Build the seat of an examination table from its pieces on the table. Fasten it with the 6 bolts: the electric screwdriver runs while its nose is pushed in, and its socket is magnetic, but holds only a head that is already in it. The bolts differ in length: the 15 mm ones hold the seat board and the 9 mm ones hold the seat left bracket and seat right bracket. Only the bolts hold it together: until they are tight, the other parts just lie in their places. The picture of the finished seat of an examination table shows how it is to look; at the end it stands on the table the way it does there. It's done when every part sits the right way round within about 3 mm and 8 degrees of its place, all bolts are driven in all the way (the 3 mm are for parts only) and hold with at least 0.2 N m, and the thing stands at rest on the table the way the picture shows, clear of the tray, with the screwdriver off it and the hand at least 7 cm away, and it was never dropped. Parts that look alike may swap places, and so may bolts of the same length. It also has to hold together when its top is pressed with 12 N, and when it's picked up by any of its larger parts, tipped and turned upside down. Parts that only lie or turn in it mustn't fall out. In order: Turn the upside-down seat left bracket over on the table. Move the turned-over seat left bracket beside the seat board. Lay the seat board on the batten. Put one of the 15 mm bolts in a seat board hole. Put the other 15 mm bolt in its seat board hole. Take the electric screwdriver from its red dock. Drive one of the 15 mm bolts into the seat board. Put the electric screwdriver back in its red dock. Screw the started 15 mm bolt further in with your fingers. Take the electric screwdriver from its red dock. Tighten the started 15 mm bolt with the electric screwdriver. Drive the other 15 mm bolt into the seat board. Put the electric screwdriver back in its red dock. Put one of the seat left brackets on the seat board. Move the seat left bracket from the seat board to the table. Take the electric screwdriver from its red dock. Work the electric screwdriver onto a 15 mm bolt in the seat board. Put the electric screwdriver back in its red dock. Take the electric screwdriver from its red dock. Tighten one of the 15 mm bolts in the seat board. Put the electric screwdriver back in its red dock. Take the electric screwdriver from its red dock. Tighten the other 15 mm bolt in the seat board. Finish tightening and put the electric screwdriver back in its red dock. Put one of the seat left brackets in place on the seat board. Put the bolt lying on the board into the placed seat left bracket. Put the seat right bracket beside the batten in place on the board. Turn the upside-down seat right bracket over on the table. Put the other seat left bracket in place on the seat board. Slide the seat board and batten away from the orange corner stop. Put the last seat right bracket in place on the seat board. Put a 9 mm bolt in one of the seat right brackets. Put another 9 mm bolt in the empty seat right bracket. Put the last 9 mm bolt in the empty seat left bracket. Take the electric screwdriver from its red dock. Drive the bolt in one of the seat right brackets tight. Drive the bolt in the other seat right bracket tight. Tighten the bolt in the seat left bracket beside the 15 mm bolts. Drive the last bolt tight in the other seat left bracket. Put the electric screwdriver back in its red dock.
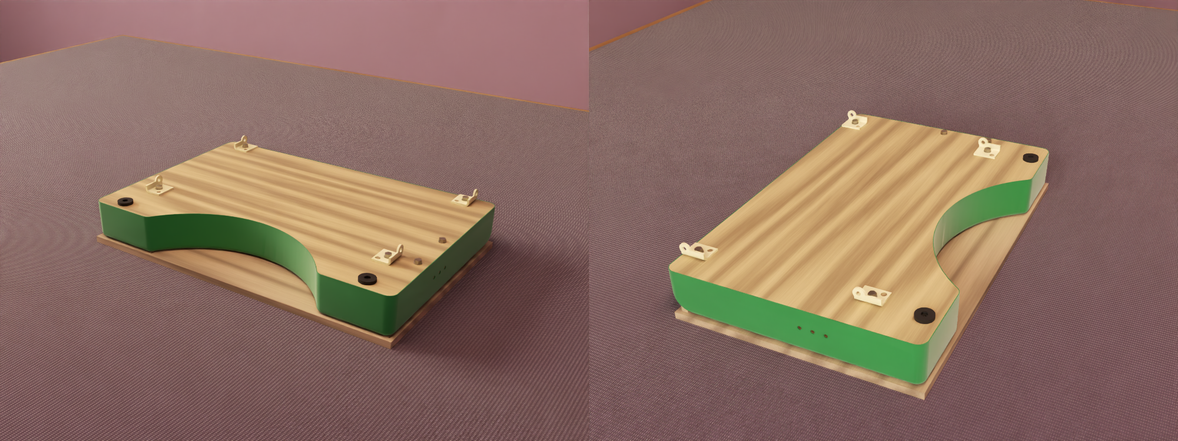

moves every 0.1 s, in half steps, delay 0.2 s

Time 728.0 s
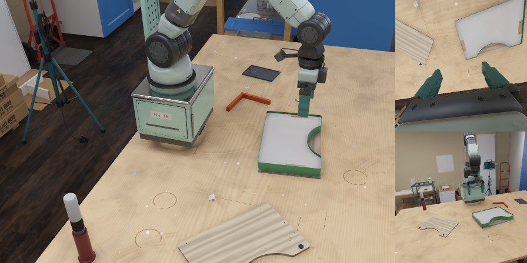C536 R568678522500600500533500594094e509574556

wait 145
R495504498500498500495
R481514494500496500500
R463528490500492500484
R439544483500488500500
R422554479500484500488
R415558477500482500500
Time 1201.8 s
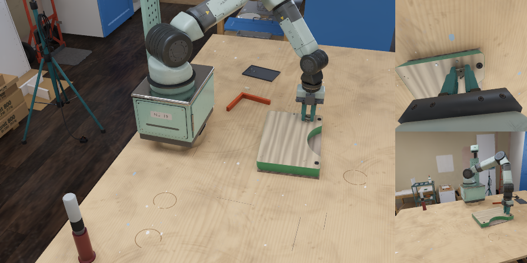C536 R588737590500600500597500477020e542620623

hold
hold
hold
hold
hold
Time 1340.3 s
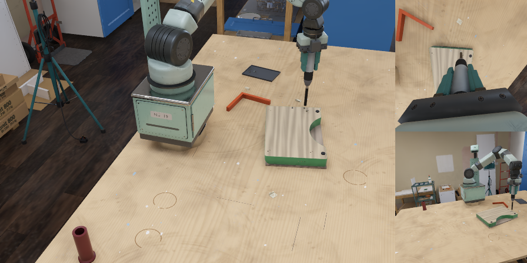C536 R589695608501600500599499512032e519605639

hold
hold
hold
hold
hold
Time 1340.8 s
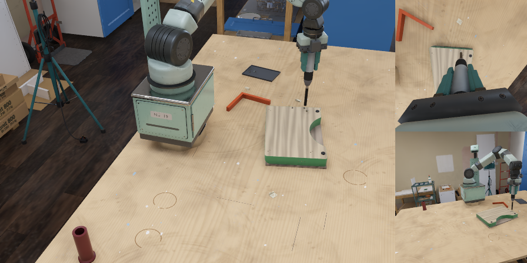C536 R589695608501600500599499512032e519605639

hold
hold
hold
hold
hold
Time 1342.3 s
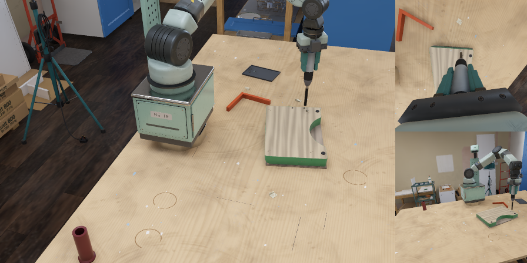C536 R589695608501600500599499512032e519605639

hold
hold
hold
hold
hold
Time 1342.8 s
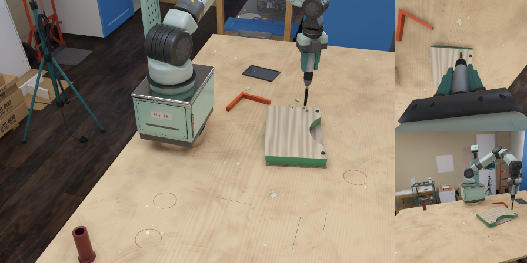C536 R589695608501600500599499512032e519605639

hold
hold
hold
hold
hold
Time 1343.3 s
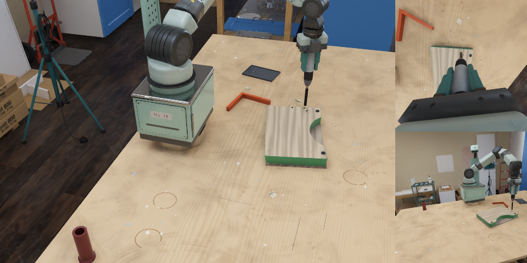C536 R589695608501600500599499512032e519605639

hold
hold
hold
hold
hold
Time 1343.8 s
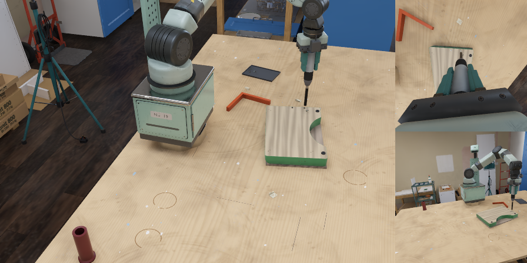C536 R589695608501600500599499512032e519605639

hold
hold
hold
hold
hold
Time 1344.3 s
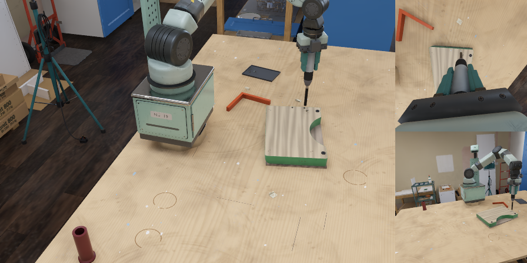C536 R589695608501600500599499512032e519605639

hold
hold
hold
hold
R488490496
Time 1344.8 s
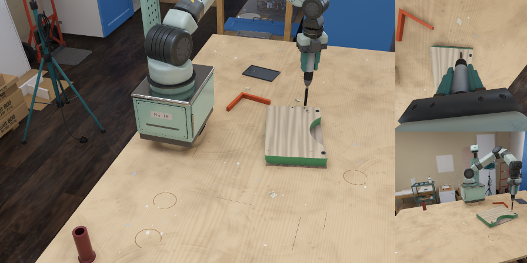C536 R589695608501600500599499512032e519605639

R473482490
R457482486
R448488484
R459504487e479490507
R479518495
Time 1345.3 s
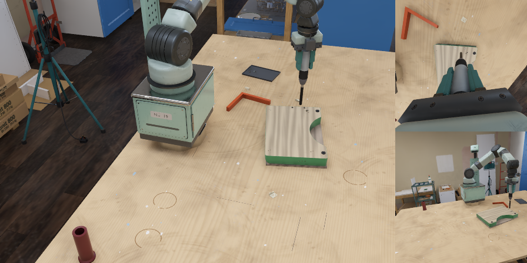C536 R581692605501600500599499512032e514600639

R496518499
hold
hold
R500498500
hold
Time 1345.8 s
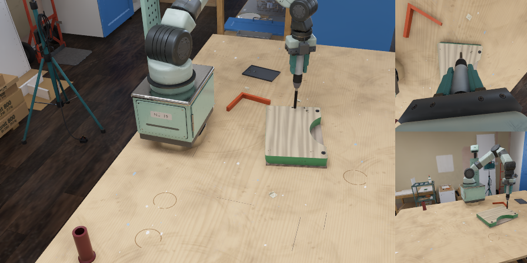C536 R578695605501600500599499512032e514601640

hold
hold
hold
hold
hold
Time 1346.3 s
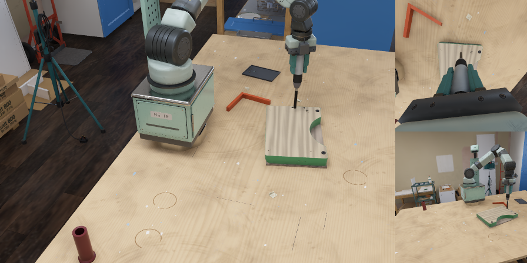C536 R578695605501600500599499512032e514601640

hold
hold
hold
hold
hold
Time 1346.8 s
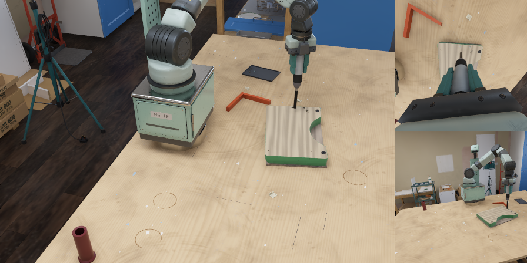C536 R578695605501600500599499512032e514601640

hold
hold
hold
hold
hold
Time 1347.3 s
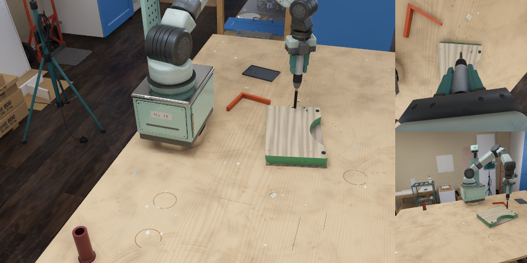C536 R578695605501600500599499512032e514601640

hold
hold
hold
hold
hold
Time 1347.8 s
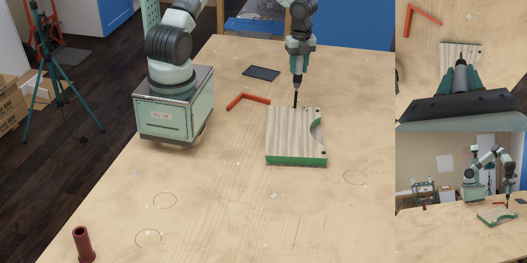C536 R578695605501600500599499512032e514601640

R499500503
R499500504
R499500504
hold
hold
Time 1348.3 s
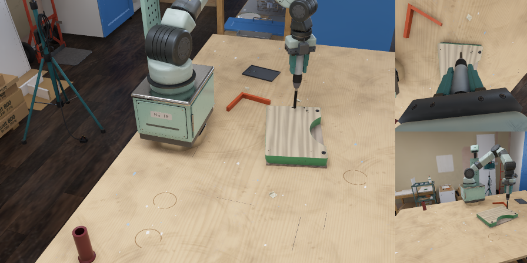C536 R578695605501600500599499512032e514601640

hold
hold
hold
hold
hold
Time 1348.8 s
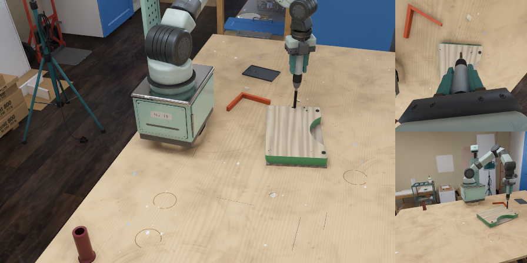C536 R578695605501600500599499512032e513601640

hold
hold
hold
hold
hold
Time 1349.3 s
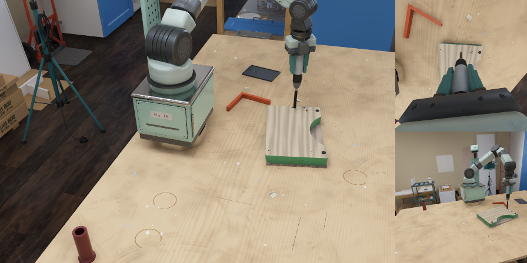C536 R578695605501600500599499512032e513601640

hold
hold
hold
hold
hold
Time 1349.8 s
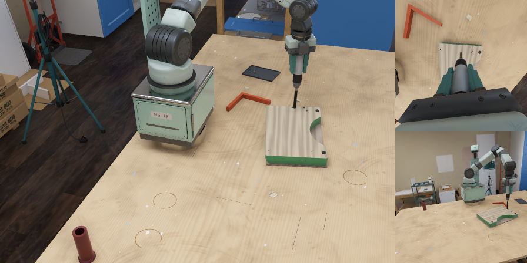C536 R578695605501600500599499512032e513601640

R499498503
R498498513
R498500518
R498500513
R499498504
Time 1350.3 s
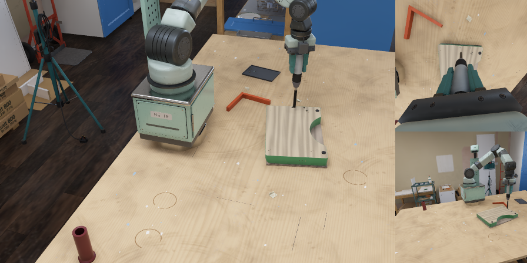C536 R578695607501600500599499512032e512601641

hold
hold
hold
hold
hold
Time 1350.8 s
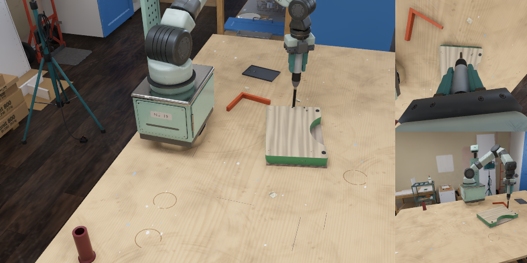C536 R578695608501600500599499512032e512601641

hold
hold
hold
hold
hold
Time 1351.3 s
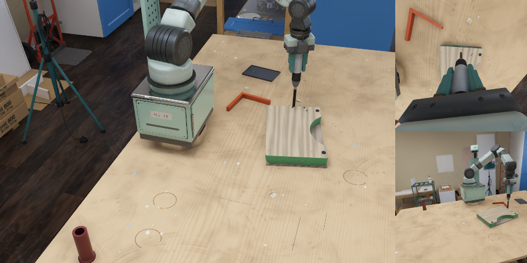C536 R578695608501600500599499512032e512601641

hold
hold
hold
hold
hold
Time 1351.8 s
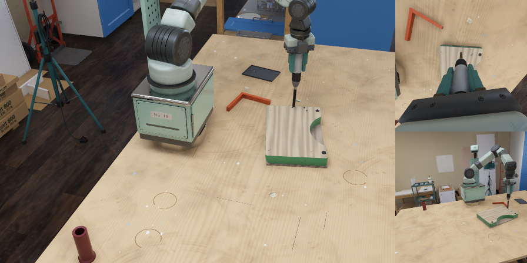C536 R578695608501600500599499512032e512601641

hold
hold
hold
hold
hold
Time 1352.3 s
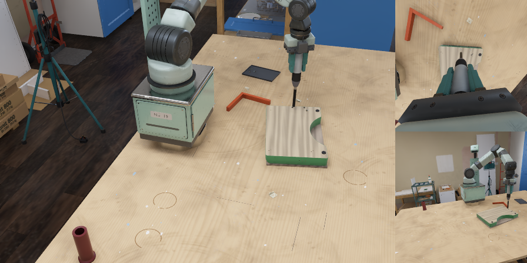C536 R578695608501600500599499512032e512601641

hold
hold
hold
hold
hold
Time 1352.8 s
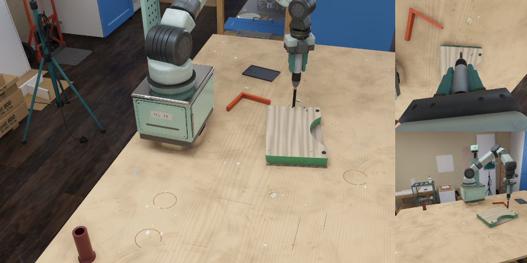C536 R578695608501600500599499512032e512601641

hold
hold
hold
hold
hold
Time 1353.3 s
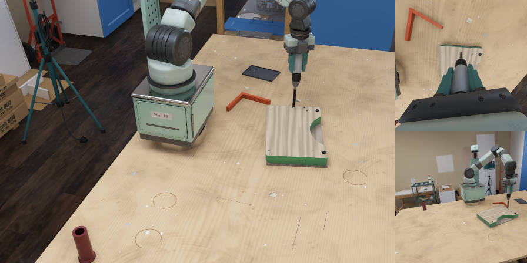C536 R578695608501600500599499512032e512601641

hold
hold
hold
hold
hold
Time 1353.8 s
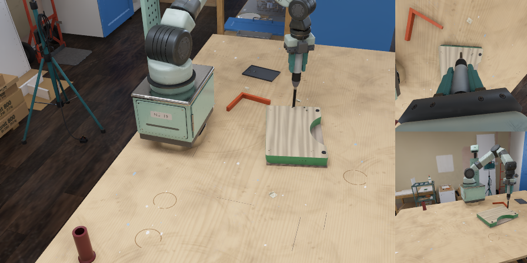C536 R578695608501600500599499512032e512601641

hold
hold
R501498502
hold
hold
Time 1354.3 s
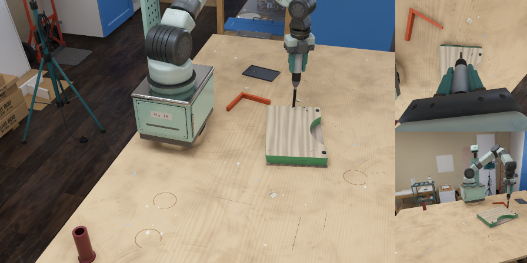C536 R578695608501600500599499512032e512601641

hold
hold
hold
hold
hold
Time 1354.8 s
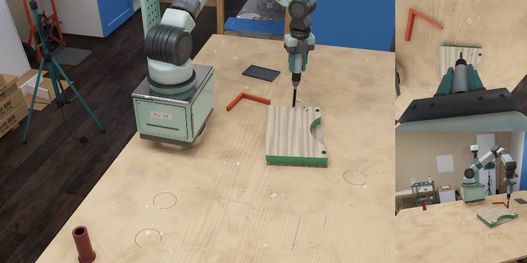C536 R578695608501600500599499512032e512601641

hold
hold
hold
hold
hold
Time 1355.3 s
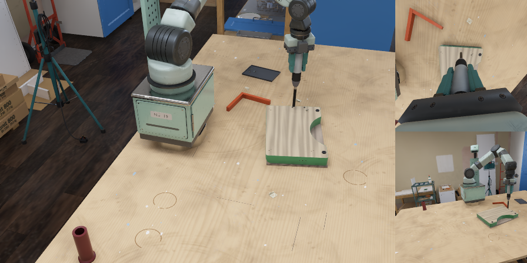C536 R578695608501600500599499512032e512601641

hold
hold
hold
hold
hold
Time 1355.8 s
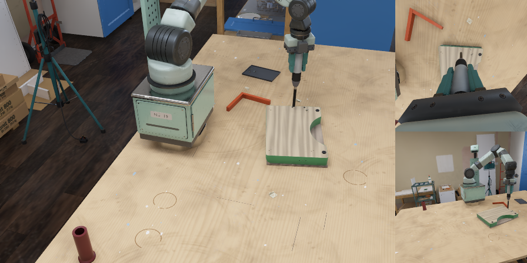C536 R578695608501600500599499512032e512601641

hold
hold
hold
R501500502
R498502507
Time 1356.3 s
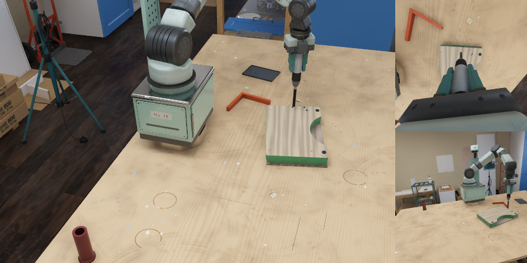C536 R578695608501600500599499512032e512601641

R497504510
R498504511
R500502511
R500502511
R499504509
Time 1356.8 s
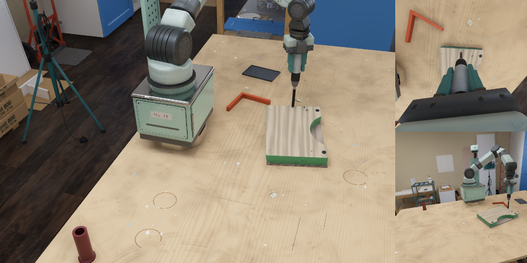C536 R578697610501600500599499512032e511602642

R498504505
R499504503
hold
R500502500
R500502500
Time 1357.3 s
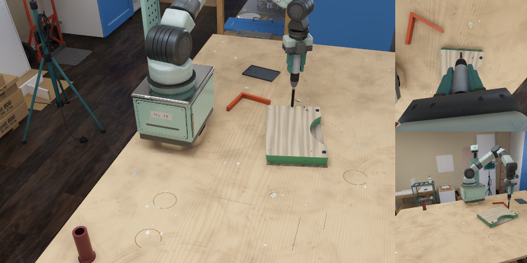C536 R577698612501600500599499512032e511602643

R500502500
R498502501
R498504501
R498506501
R500498500
